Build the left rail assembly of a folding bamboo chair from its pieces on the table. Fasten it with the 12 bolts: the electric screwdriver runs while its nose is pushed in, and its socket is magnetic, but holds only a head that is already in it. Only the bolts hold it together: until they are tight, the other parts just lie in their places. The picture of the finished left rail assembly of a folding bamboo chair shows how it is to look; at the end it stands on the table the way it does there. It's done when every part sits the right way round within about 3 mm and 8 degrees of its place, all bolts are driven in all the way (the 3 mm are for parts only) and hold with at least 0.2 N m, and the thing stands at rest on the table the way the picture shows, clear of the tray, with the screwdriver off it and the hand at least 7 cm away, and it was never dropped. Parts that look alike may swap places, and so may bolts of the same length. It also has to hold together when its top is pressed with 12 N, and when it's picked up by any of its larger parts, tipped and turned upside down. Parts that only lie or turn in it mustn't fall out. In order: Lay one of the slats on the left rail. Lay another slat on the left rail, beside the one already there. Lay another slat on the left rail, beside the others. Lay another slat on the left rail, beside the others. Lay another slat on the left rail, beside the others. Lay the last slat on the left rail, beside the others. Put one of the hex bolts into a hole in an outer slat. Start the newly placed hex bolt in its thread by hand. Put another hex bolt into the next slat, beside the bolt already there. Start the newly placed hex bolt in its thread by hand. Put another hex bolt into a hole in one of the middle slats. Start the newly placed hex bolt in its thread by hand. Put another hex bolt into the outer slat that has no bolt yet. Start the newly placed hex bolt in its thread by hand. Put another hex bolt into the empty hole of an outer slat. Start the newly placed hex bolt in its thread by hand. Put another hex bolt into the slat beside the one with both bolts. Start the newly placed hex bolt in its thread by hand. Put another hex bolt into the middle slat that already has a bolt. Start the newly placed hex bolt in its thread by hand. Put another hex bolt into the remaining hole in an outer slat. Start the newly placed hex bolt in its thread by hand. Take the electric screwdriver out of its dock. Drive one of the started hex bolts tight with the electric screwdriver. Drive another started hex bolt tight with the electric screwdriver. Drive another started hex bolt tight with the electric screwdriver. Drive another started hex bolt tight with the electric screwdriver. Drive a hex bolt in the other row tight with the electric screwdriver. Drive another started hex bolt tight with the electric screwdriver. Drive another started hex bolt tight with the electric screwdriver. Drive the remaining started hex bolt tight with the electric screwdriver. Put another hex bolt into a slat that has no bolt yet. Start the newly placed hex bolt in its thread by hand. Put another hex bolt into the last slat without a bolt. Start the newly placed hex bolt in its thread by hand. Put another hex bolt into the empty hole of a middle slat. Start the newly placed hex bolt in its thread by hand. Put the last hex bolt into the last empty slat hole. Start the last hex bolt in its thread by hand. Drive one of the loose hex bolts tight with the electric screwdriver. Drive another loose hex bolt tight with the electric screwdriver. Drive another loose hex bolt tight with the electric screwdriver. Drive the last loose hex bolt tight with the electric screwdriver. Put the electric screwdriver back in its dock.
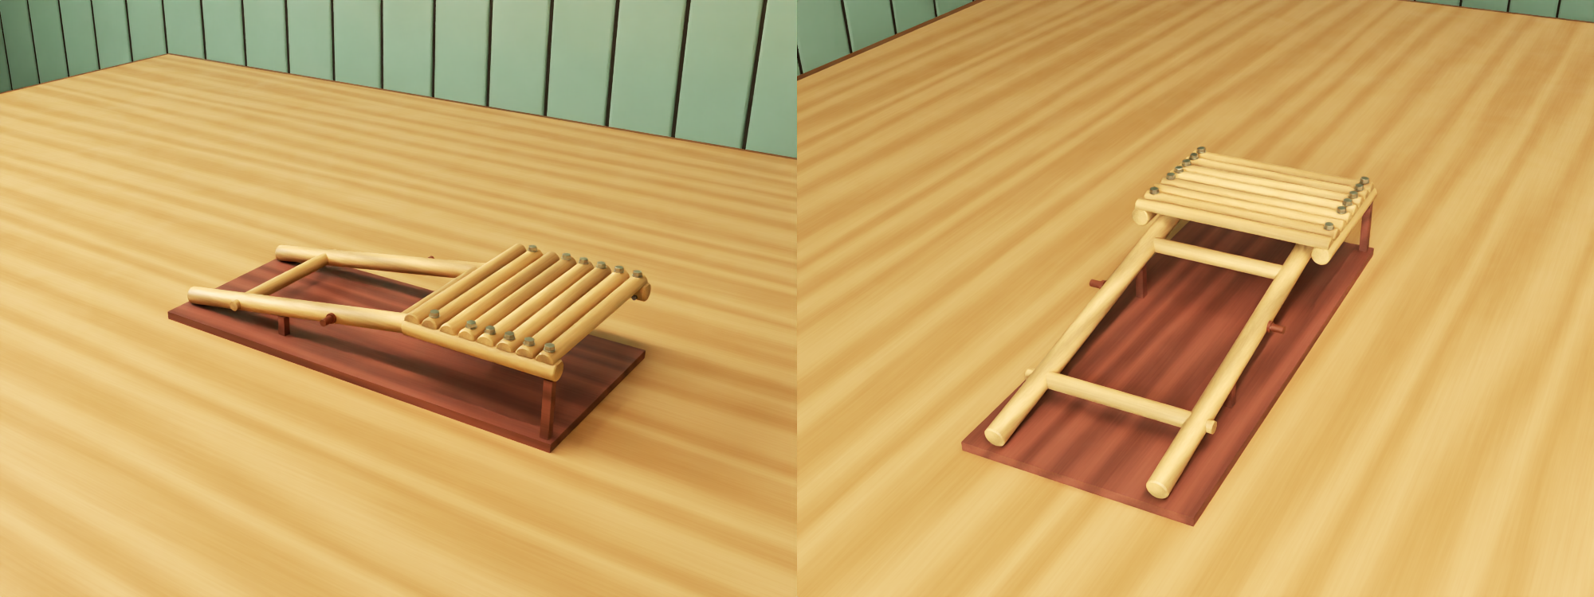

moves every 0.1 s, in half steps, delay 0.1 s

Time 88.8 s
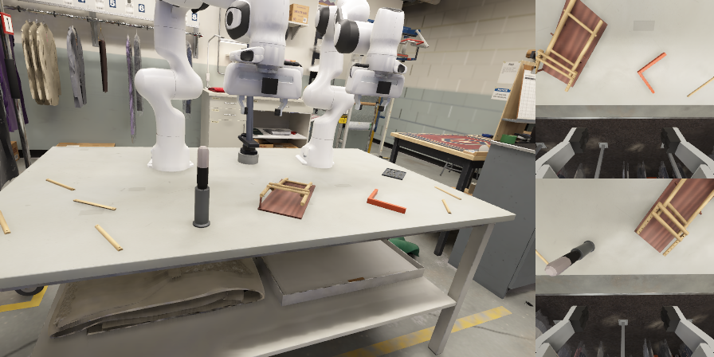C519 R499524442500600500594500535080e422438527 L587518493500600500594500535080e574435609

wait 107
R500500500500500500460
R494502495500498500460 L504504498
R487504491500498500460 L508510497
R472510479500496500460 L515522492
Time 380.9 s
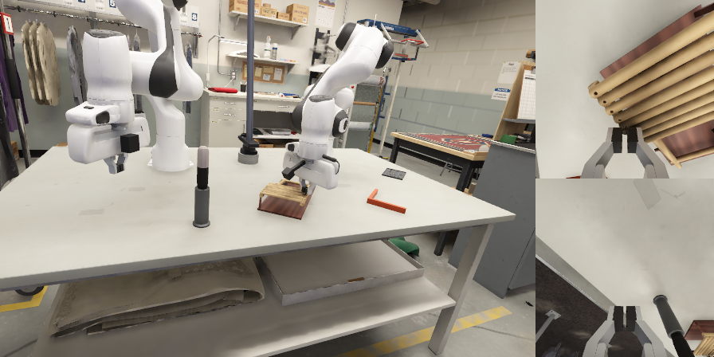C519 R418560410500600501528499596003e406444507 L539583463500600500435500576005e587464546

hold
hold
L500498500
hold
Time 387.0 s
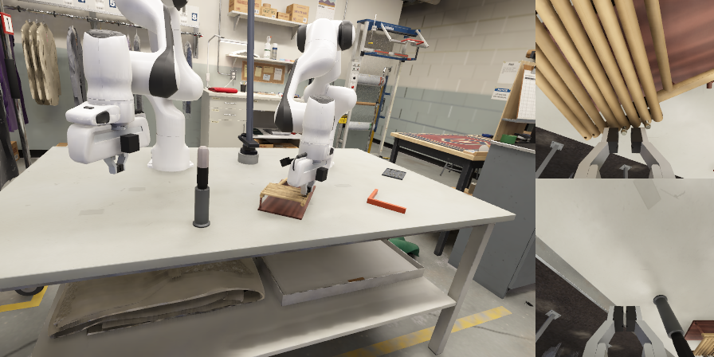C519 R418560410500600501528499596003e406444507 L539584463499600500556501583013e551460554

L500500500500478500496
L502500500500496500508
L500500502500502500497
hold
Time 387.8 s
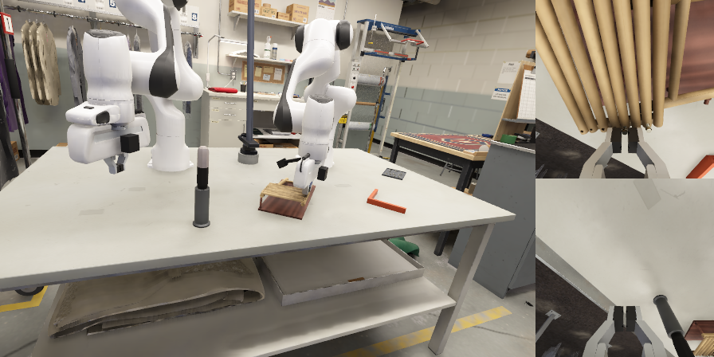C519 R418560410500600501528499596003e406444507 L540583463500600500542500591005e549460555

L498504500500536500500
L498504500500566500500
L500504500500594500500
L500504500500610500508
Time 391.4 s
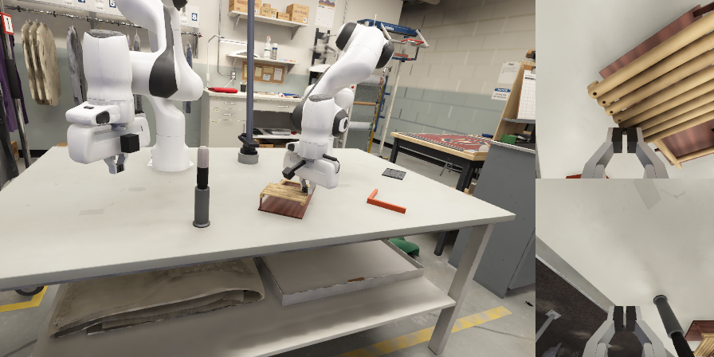C519 R418560410500600501528499596003e406444507 L540583463501600500435501576005e587464546

hold
hold
hold
hold
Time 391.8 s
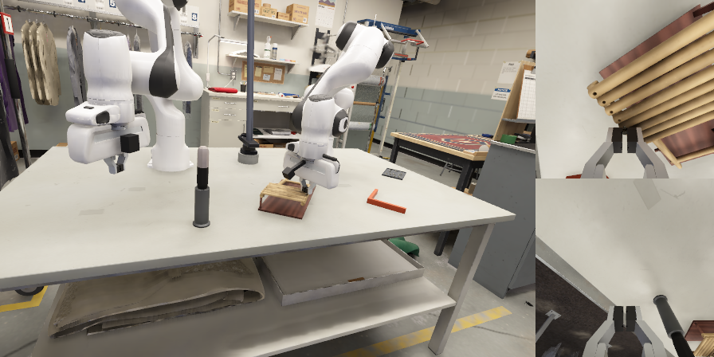C519 R418560410500600501528499596003e406444507 L540583463501600500435501576005e587464546

hold
hold
hold
hold
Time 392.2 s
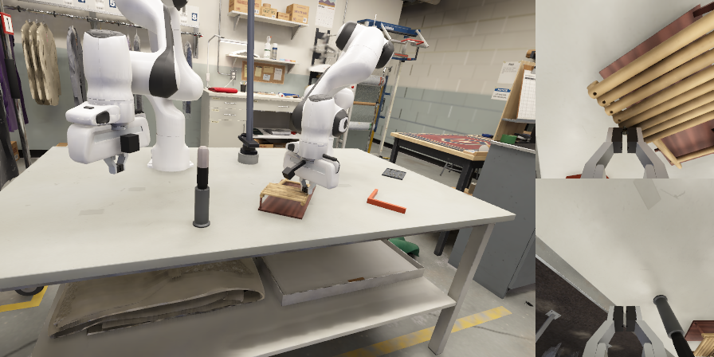C519 R418560410500600501528499596003e406444507 L540583463501600500435501576005e587464546

hold
hold
L500500500
L498504500500500500514
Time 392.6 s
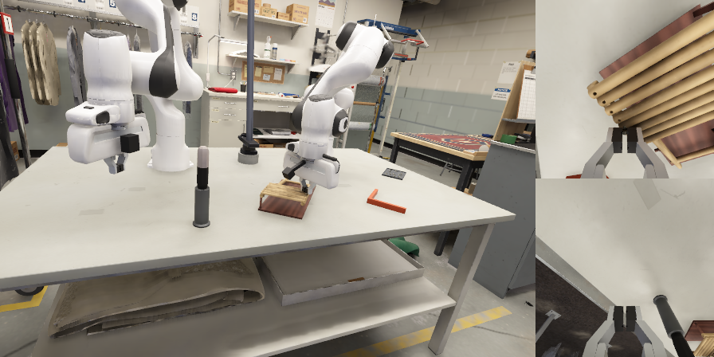C519 R418560410500600501528499596003e406444507 L540583463501600500435501576005e587464546

L498506500500500500508
hold
hold
hold
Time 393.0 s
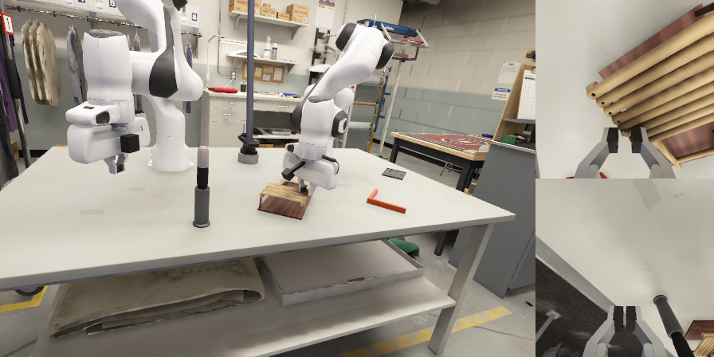C519 R418560410500600501528499596003e406444507 L539584463501600500435501576013e587465546

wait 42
L500498500
L500496500
L500492500
L502484500500498502500
L506472501500496502509
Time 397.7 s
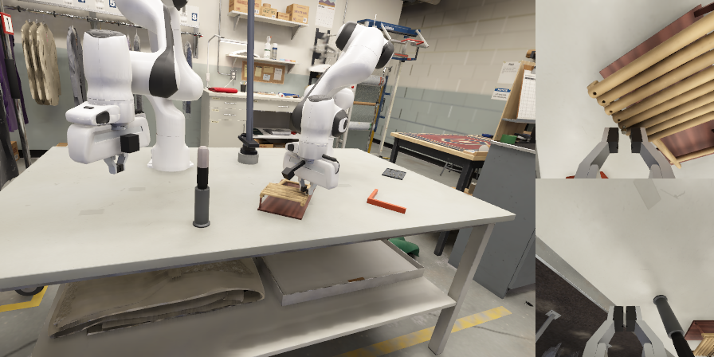C519 R418560410500600501528499596003e406444507 L539583463501600500435501576013e587464546

L518462504500488502500
L531458507498478502500
L551462508496464504500
L565470509493454505500
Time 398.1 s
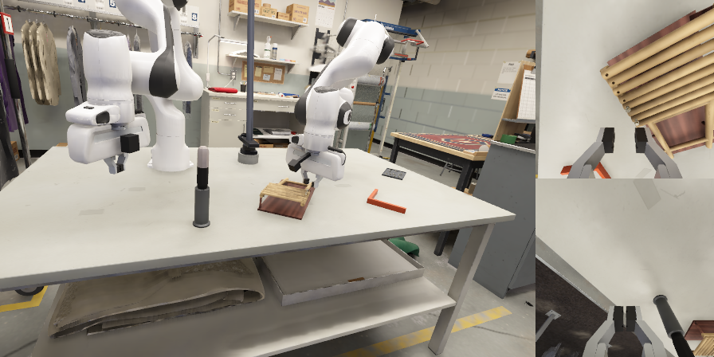C519 R418561410500600501528499596003e406444507 L543576463499600498428501570022e588459551

L583480513491440507500
L593490514489432507500
L603498519487428505500
L608502524486426502500
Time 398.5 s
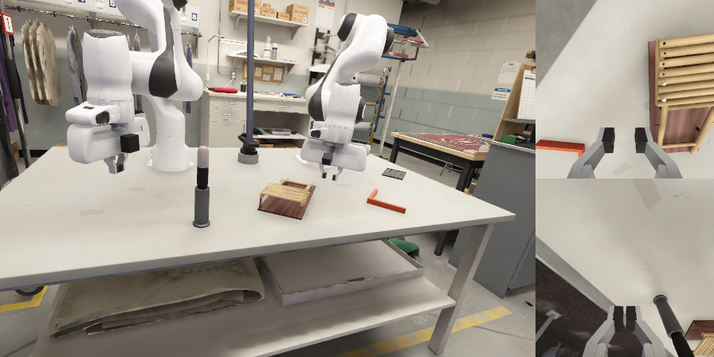C519 R418560410501600501528499596003e406444507 L559571466497600491406501535022e590452560

L608502528486426500500
L603502529486426498500
L599502533486426497500
L596500539487426495500
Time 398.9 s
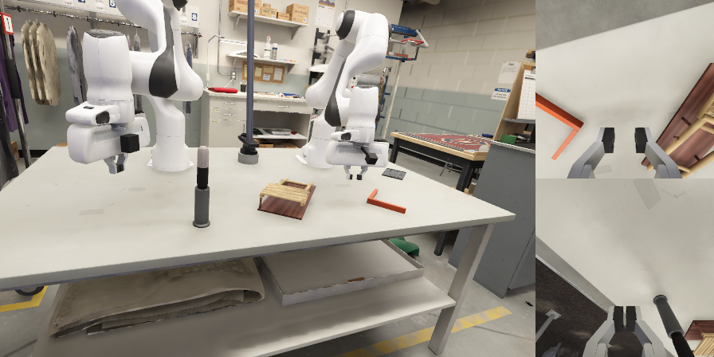C519 R418561410501600501528499596003e406444507 L578572471503598482401501487022e589447567

L592500546489426493500
L589500552489426491500
L588502560491428489500
L588502564491430489500
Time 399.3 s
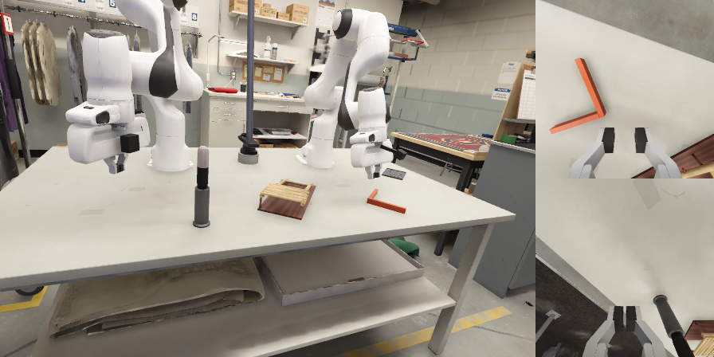C519 R418561410500600501528499596003e406444507 L600572482521596479427501432022e587444572

L585502570493430489500
L581500571495432487500
L574498576499434488500
L568498582499434488500
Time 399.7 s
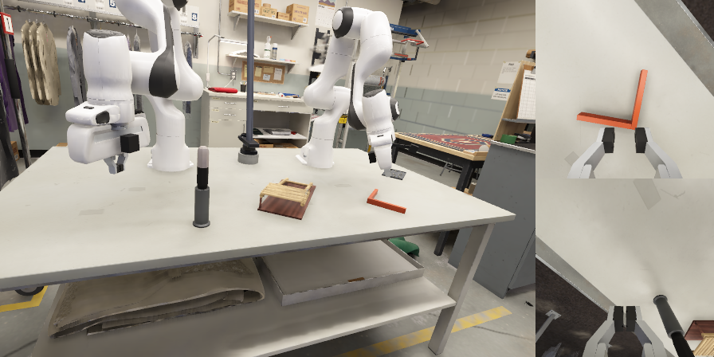C519 R418561410500600501528499596003e406444507 L618572497537592488470500405022e587442577

L565502585501436488500
L563504587503438486500
L561502589503440486500
L556498593505440488500
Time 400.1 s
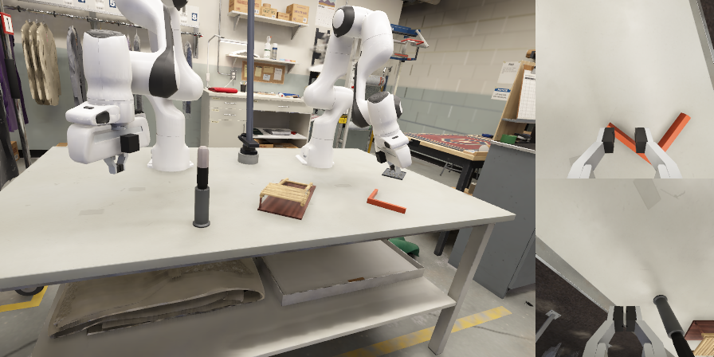C519 R418561410500600501528499596003e406444507 L631572514546588508516500401022e587440583

L554500596505442490500
L550500596507444491500
L548500598507444491500
L544496593509446493500
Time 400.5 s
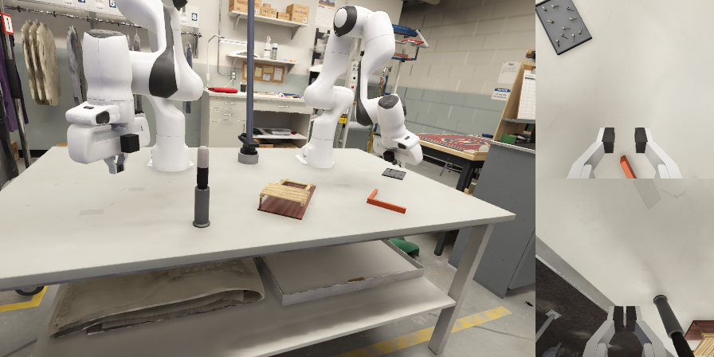C519 R418560410500600501528499596003e406444507 L642572534545584530555500417022e588439587

L544498595509446493500
L542500597509448493500
L539500603511448495500
L535500602510450497500
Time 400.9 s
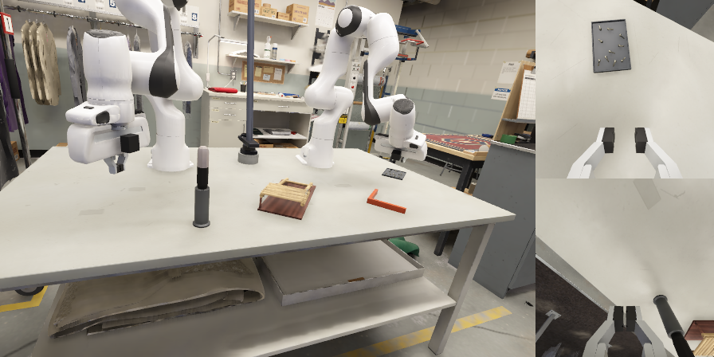C519 R418560410500600501528499596003e406444507 L651572554533580550583500444022e591438590

L535504602510450497500
L537508601510452497500
L536518596510454497500
L531528590508456497500
